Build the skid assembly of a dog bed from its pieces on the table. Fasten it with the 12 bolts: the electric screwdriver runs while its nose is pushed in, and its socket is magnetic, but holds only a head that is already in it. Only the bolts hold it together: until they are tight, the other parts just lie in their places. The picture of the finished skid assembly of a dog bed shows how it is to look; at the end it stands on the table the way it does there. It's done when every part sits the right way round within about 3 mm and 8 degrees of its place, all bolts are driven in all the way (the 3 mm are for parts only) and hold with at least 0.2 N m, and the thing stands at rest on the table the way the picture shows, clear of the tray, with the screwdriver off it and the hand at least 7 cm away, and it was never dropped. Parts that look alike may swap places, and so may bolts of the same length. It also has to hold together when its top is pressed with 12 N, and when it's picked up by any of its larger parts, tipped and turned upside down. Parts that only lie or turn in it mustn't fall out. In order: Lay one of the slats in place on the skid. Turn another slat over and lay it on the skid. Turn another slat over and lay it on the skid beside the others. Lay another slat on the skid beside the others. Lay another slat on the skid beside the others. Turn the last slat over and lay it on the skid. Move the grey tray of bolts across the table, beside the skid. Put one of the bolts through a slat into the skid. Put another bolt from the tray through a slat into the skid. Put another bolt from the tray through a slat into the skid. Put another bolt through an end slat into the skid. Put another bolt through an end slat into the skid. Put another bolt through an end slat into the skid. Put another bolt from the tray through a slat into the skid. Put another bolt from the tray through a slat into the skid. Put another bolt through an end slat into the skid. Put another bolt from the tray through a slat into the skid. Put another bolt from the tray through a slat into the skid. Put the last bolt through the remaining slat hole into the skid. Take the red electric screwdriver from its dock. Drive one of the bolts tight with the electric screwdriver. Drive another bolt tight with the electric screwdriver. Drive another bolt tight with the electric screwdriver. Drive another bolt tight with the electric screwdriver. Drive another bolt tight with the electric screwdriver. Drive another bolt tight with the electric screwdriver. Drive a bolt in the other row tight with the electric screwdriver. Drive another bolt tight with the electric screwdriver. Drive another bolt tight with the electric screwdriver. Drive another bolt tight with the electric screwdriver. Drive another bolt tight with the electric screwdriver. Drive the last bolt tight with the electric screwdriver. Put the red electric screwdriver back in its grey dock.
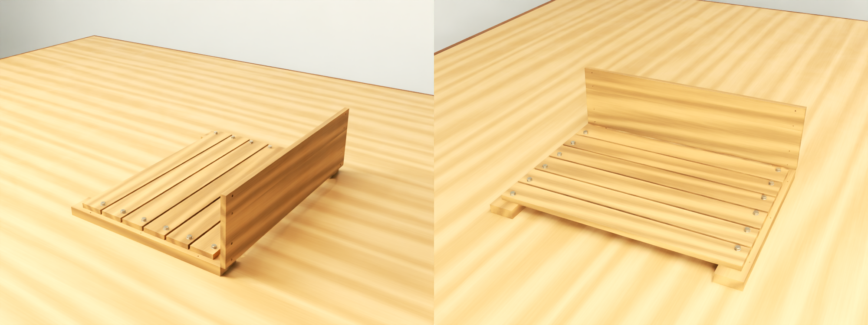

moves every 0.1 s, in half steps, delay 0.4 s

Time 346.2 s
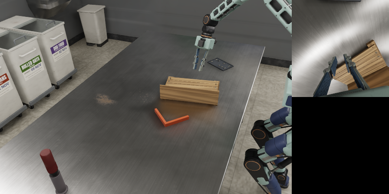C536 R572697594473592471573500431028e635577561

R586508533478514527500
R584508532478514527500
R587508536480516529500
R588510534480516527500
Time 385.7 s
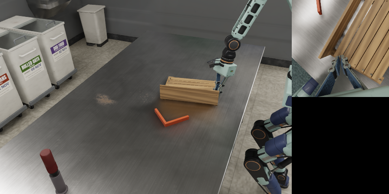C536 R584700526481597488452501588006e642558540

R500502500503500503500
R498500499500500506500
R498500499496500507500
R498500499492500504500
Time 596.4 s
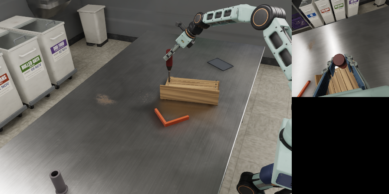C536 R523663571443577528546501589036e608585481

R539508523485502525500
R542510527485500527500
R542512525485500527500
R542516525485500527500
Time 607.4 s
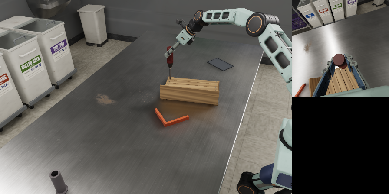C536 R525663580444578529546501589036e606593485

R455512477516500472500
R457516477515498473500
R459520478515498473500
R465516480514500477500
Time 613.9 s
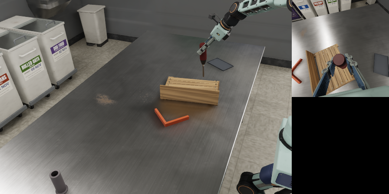C536 R571654567451581532546493588036e631566468

R526510498499500504500
R509504499
hold
hold
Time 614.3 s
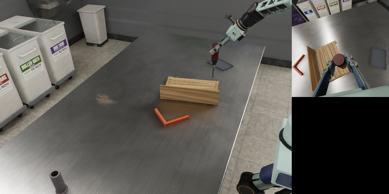C536 R587655566444578529546500589036e644567467

hold
hold
hold
hold
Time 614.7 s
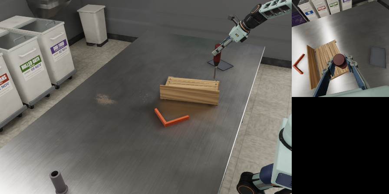C536 R589656566443577529546501589036e647568468

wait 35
R505500497
R509502497
R511504497
R509506497
R509508499
R507508498
R506508500
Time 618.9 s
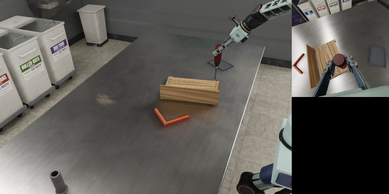C536 R590657566444577529546501589036e647568468

R503506499
R503506499
R501504498
R500506500
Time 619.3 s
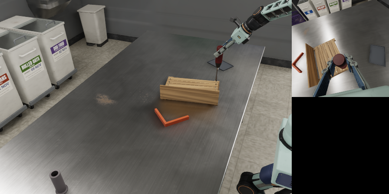C536 R592659566444577529546501589036e648569468

R500506500
R500508500
R500510500
R500512500
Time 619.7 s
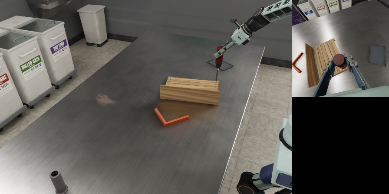C536 R592660566443577529546501589036e649569468

R500514500
hold
hold
R500510500
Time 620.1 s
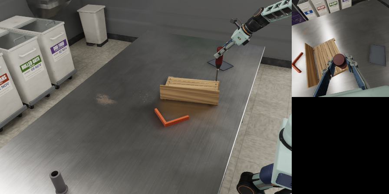C536 R592661566443577529546501589036e649570469

hold
hold
R498510499
hold
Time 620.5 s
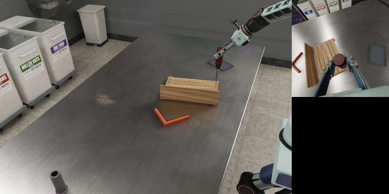C536 R592661566443577529546501589036e649570469

R500512500
hold
hold
hold
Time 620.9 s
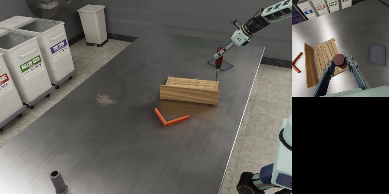C536 R592662566443577529546501589036e649570469

hold
hold
R500510500
hold
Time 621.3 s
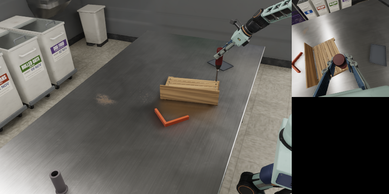C536 R592662566443577529546501589036e649570469

R500512500
hold
R500512500
hold
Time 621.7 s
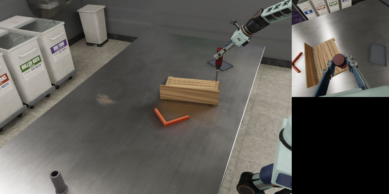C536 R592662566443577529546501589036e649570469

hold
R498512499
hold
hold
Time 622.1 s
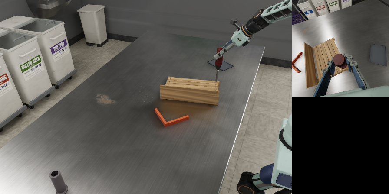C536 R592662566443577529546501589036e649570469

R501514498
hold
R500514500
hold
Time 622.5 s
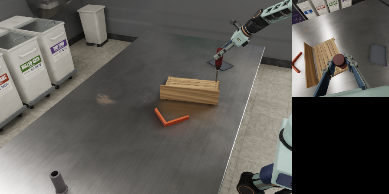C536 R592662566444577529546501589036e649570469

hold
R500514500
hold
R500514500
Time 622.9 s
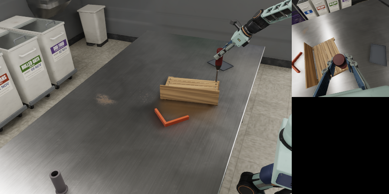C536 R592662566443577529546501589036e649570469

hold
R500516500
hold
hold
